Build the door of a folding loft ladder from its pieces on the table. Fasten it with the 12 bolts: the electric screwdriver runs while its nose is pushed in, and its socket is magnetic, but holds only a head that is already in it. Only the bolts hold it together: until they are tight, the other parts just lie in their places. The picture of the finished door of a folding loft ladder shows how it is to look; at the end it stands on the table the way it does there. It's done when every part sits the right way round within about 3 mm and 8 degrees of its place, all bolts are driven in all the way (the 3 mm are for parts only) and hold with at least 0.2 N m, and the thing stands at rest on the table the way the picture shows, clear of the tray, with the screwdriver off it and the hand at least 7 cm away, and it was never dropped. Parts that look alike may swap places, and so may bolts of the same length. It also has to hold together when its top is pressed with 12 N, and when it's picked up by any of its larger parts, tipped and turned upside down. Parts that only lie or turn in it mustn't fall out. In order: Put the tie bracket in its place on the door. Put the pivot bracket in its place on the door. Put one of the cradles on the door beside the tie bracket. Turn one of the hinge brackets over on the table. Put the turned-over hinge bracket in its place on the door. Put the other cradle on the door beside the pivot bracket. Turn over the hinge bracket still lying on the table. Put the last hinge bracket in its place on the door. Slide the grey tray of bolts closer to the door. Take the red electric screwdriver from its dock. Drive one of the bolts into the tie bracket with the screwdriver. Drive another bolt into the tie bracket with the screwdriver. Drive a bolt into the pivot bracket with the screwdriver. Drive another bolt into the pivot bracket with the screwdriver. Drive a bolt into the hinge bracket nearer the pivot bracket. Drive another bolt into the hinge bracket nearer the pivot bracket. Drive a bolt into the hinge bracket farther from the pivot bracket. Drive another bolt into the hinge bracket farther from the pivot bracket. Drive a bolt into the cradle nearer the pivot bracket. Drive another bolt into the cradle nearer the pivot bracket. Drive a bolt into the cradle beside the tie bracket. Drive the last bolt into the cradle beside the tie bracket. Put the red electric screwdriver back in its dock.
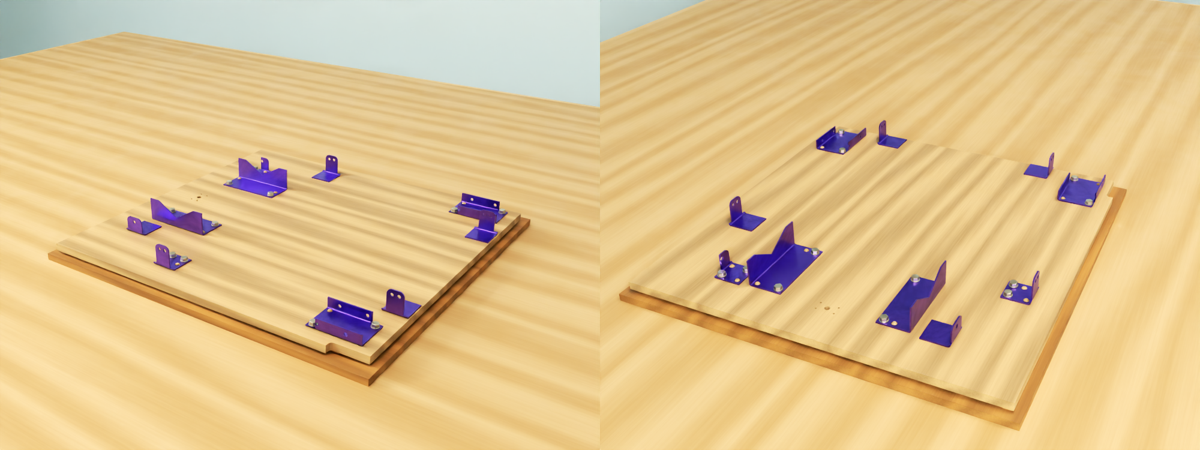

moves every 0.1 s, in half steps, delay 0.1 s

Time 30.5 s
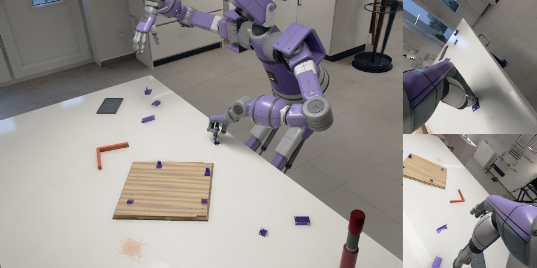C533 R430670687500600500446501416096t515488623i521606624m504606625r487607622e471662763 L500745610473595487562507422000t515460625i516447626m506456574r490460566e587688556

Lm500500497r500500497
Lm500500497r500500497
Lt500494498i501507498m500500497
Lm500500497r500499498
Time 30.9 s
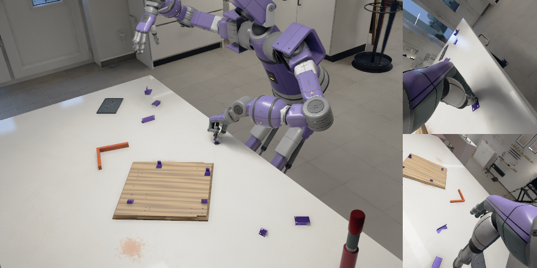C533 R430670687500600500446501416096t515488623i521606624m504606625r487607622e471662763 L500745610473595487562507422000t515459625i517447626m506456570r490460562e587688556

L500496500
L500492500m500500498r500499498
L500476500r500499499
L502458500
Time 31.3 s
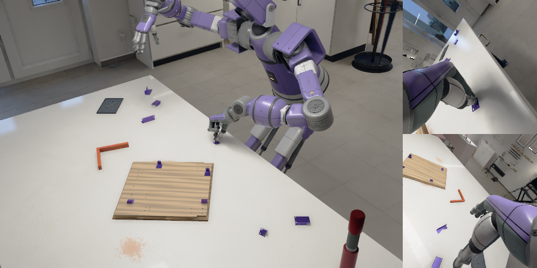C533 R430670687500600500446501416096t515488623i521606624m504606625r487607622e471662763 L500744610473595487562507422000t515459625i517447626m506456567r490459560e587688556

L500440500
L498430499
L498438499
L498454500
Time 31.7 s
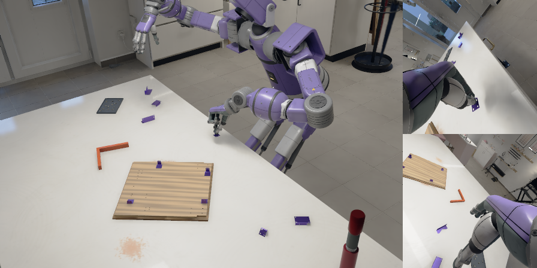C533 R430670687500600500446501416096t515488623i521606624m504606625r487607622e471662763 L500733609472595487562507422000t515459625i517447626m506456566r490458559e587684555

L498474500
L500490500
hold
Lt501493498
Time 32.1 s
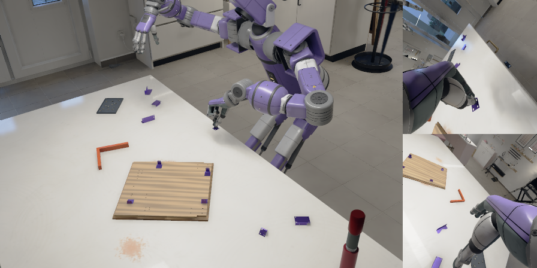C533 R430670687500600500446501416096t515488623i521606624m504606625r487607622e471662763 L500726609473595487562507422000t515459625i517447626m506456566r490458559e587681554

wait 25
Lt501494498
hold
hold
hold
hold
hold
hold
hold
hold
hold
hold
hold
hold
B501501500
B505505500
B511511500
